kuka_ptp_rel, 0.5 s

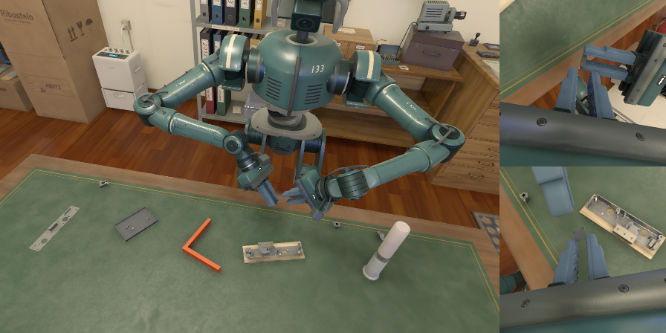R joints 67 45 -87 124 -128 45 21, 409 -12 124, 34 63 -70, 90 -42 5, 12. L joints 82 40 -92 97 -56 61 18, 418 34 156, -27 -65 -71, -33 -63 70, 15. Torso joints 363. Base. Camera 999 -20 796, -73 -9 -68, -17 98 6

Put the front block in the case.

R: GRIP(0.0)
L: PTP_REL {A1 -0.36, A2 -0.98, A3 -0.64, A4 0.11, A5 -1.15, A6 -1.13, A7 0.77}
